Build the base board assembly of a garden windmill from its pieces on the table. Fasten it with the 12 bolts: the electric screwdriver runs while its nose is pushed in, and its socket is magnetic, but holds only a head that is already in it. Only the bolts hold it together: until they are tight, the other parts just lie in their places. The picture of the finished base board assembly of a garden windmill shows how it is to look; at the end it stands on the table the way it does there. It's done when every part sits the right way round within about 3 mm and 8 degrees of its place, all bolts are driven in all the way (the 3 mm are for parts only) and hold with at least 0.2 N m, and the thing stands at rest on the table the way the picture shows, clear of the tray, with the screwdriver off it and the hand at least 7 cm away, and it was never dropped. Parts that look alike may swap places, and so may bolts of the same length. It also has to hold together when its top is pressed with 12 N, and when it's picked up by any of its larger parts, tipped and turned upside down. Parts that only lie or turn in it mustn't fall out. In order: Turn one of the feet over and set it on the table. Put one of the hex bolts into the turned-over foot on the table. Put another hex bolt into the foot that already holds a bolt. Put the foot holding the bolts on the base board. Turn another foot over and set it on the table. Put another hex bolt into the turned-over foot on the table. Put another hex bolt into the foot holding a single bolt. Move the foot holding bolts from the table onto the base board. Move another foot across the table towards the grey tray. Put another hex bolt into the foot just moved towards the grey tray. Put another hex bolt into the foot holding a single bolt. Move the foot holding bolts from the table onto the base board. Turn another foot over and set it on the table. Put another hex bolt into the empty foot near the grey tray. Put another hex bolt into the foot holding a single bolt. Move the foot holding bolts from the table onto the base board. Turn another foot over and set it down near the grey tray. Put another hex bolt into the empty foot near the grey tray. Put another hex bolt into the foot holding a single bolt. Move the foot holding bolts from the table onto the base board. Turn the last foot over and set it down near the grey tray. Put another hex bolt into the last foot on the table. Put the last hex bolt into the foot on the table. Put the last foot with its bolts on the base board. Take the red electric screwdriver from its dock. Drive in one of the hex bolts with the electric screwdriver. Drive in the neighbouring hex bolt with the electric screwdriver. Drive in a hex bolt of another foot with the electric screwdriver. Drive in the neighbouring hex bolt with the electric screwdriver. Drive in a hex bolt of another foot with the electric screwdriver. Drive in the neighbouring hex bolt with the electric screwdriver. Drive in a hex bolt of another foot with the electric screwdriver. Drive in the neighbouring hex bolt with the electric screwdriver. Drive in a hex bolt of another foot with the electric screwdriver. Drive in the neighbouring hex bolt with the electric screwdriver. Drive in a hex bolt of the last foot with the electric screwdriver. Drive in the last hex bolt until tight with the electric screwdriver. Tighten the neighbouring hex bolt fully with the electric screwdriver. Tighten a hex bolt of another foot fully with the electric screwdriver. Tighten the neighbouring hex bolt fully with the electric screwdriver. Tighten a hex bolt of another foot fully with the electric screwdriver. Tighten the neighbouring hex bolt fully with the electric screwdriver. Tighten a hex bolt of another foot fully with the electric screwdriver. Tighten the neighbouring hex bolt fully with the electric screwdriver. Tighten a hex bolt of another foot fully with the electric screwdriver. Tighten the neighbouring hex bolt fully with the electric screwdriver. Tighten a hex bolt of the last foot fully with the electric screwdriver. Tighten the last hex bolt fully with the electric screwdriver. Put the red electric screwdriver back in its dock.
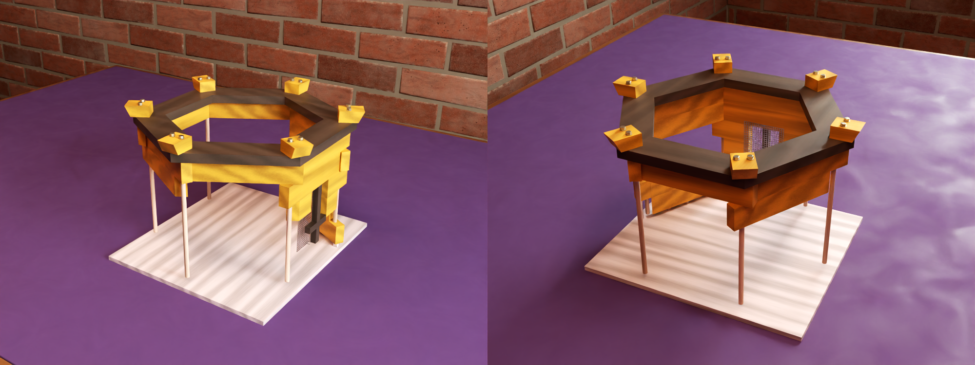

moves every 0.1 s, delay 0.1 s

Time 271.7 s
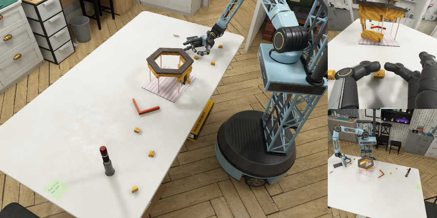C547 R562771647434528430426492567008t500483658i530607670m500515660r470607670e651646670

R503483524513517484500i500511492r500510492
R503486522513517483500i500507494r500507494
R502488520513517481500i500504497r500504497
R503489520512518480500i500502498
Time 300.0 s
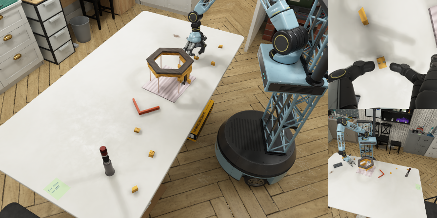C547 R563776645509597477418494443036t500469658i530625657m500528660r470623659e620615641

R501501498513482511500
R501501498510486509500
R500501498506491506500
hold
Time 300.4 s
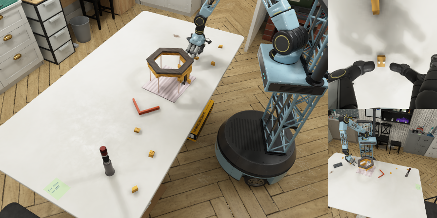C547 R563777645498600495435494424036t500469658i530625657m500528660r470623659e619607633

hold
R501500500500500500500
hold
hold
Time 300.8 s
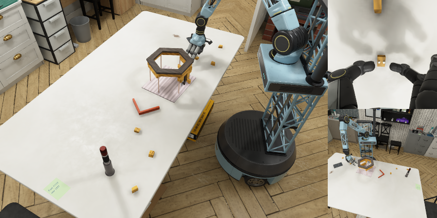C547 R563776645497600496437494423036t500469658i530625657m500528660r470623659e619606632

hold
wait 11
R499505500
R499510500
R499512500
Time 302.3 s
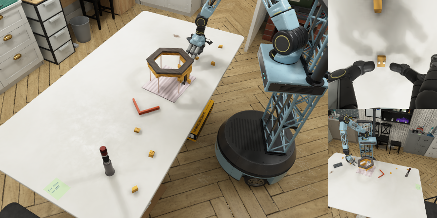C547 R562778645497600496437494423036t500469658i530625657m500528660r470623659e619607632

R500510500
R500508500
R500507500
R500506500
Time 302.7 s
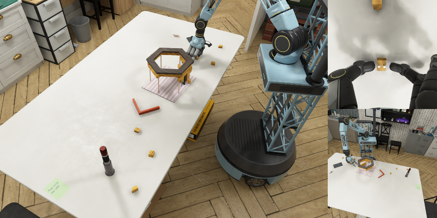C547 R562782645497600496437494423036t500469658i530625657m500528660r470623659e616610633

R500504500
R500503500
R500502500
R500502500
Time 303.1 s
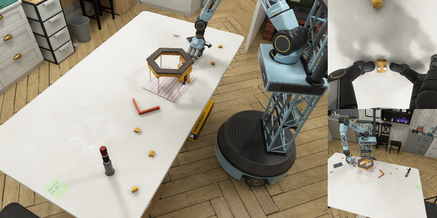C547 R562784645497600496437495423035t500470658i530625657m500528660r470623659e615611634

hold
R500502500500501500500
hold
R500502499500500500500t500499501
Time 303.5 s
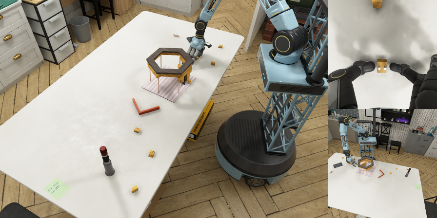C547 R562784645497600496436495423035t500470657i530625657m500528660r470623659e614611633

hold
hold
Rt500504501m500497500r500502498
Rt500505501m500495500
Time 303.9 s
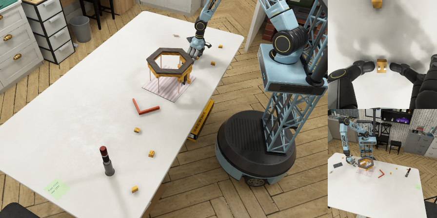C547 R562784645497600496436495423036t500469657i530625657m500528660r470623659e614611633

hold
Rt500503501m500495500
Rt500502501m500495500
Rt500502500m500495500
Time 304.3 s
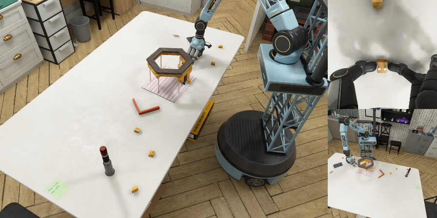C547 R563784645497600496436496423026t500474657i530625657m500523660r470622659e614611633

Rt500503500m500495500
Rt500504500m500495500
Rt500499500i500499501m500498499r500502498
Rt500501499i500495505m500496497r500499500
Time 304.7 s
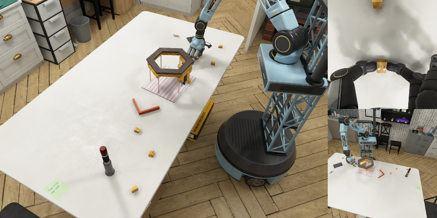C547 R563784645497600496436495423020t500475657i530625657m500519661r470622659e614611633

Rt500502499i500493506m500495497r500494505
R500501500t500504500i500493506m500494498r500492506
Ri500492506r500493505
Ri500492506r500495503
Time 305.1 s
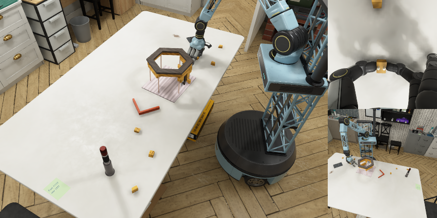C547 R563784645497600496436495423020t500475657i530618663m500518660r470613667e614611633

Ri500492506r500497502
Ri500492505m500494497r500498502
Ri500492505
Rr500498501
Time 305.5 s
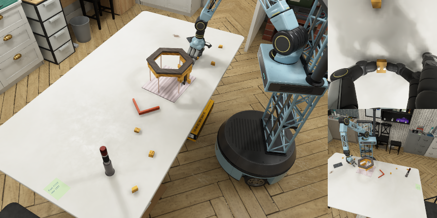C547 R562784644496600496436494423019t500475658i530610669m500518660r470611668e615611634

Rt500503499i500492505
Ri500492505r500496502
Rr500494504
Rr500493504
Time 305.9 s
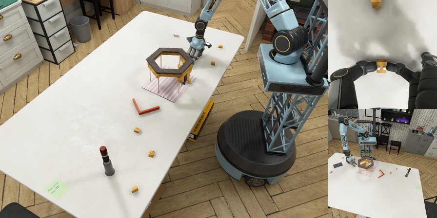C547 R562784644496600495436494423019t500475658i530609669m500518660r470610669e615611634

Rr500493504
Rr500494503
Rr500493504
Rr500492505
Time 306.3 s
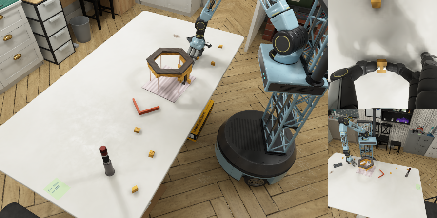C547 R562784644496600495436494423019t500475658i530608670m500518660r470608670e615611634

Rr500492505
hold
Rr500494503
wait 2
Rr500492504
hold
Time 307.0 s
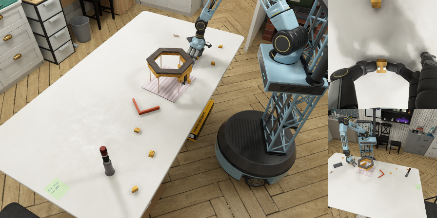C547 R562783644496600495436493423019t500475658i530608670m500518660r470606670e616611635

Rr500492505
Rr500492505
hold
Rr500493504
R501499501r500494503
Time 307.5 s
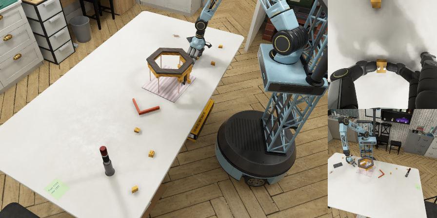C547 R562783644495600495436493423019t500475658i530607670m500518660r470606671e616611635

R501493501
R501483501501503499500r500494503
R501473500501507499500i500497501r500494503
R501465499501512499500i500498501r500495502
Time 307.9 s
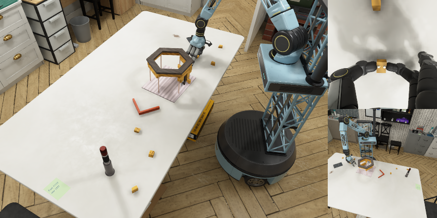C547 R562779645496600495434494425019t500475658i530602673m500518660r470600674e617608633

R500461499500518499500i500498501r500496502
R499459498500523499500i500496501r500497501
R498459496500527500500i500497501
R496461491500529500500i500497501
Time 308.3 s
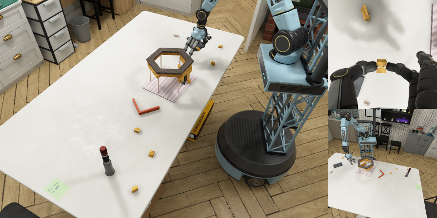C547 R562760644495600498413495451019t500475658i530597675m500518660r470595676e623594620

R496463487499530500500i500497501
R496466482499531499500
R495470478500531499500
R494474474500531499500
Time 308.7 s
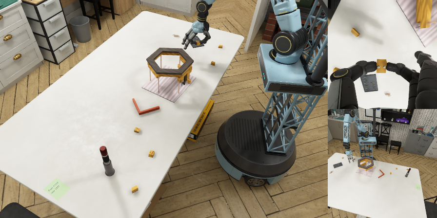C547 R561747638495600499401495489019t500475658i530594676m500518660r470594676e625586608

R493478472500531500500
R492481472500530500500
R493484470499530500500
R493487469499531500500
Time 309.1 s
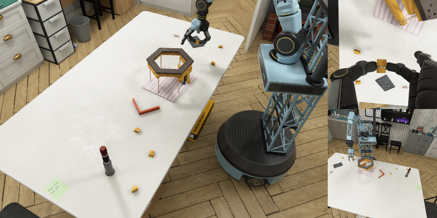C547 R557737625495600502408494539019t500475658i530594676m500518660r470594676e625578589

R493490469500531499500m500495498
R492492467500530499500
R490492466500529500500
R491491466500529500500
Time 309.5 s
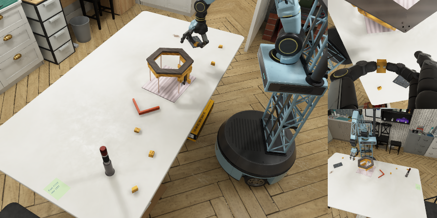C547 R554733611496600504434495575020t500475658i530594676m500518660r470594676e623575576

R492491465500528500500t500504498
R491492465500528500500
R491492465500528500500e499497481
R491493463499527500500
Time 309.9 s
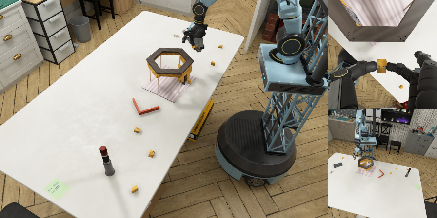C547 R550730598498600505465495594019t500475657i530594676m500518660r470594676e623574568

R492492461499525500500
R492494461500522500500t500503499
R491497463500518500500
R492503472500512500500
